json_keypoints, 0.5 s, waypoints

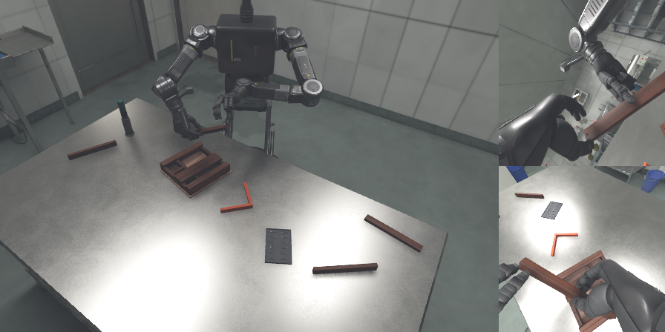R 552 -156 211, -43 50 -75, 87 0 -50, 8, tips 15 33 125, 24 56 127, 7 57 125, -10 43 56, -22 42 51. L 539 -55 270, 87 0 -50, -43 50 -75, 44, tips 15 -17 125, 23 -77 125, 6 -76 125, -10 -40 66, -21 -39 60. Base. Camera 1658 131 1059, -73 -5 -68, -7 100 1
{"right": {"points": [604.3, -215.9, 301.0, 540.2, -156.1, 217.9, 564.7, -156.0, 203.8], "thumb": [15.5, 33.1, 124.9], "index": [24.1, 55.9, 126.7], "middle": [6.7, 57.0, 125.1], "ring": [-10.0, 43.2, 55.7], "little": [-21.6, 41.7, 51.1]}, "left": {"points": [435.3, -54.6, 330.4, 525.3, -38.7, 246.3, 553.1, -70.6, 294.2], "thumb": [14.7, -17.3, 124.5], "index": [23.4, -76.5, 125.0], "middle": [6.0, -76.0, 125.3], "ring": [-9.9, -40.1, 66.2], "little": [-21.1, -38.8, 59.7]}, "base": [0.0, 0.0, 0.000]}

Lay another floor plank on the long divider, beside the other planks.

{"right": {"points": [604.6, -217.6, 300.6, 544.1, -157.6, 215.5, 561.5, -157.6, 205.5], "thumb": [18.2, 54.3, 117.1], "index": [20.7, 42.3, 121.6], "middle": [5.3, 49.3, 121.7], "ring": [-10.2, 43.4, 55.5], "little": [-21.0, 41.1, 51.6]}, "left": {"points": [435.6, -56.7, 330.1, 525.6, -40.8, 246.1, 553.2, -72.5, 293.8], "thumb": [14.8, -17.2, 124.5], "index": [23.4, -76.7, 125.1], "middle": [5.9, -76.2, 125.4], "ring": [-9.9, -40.1, 66.3], "little": [-21.1, -38.8, 59.8]}, "base": [-70.4, -125.8, -0.003]}
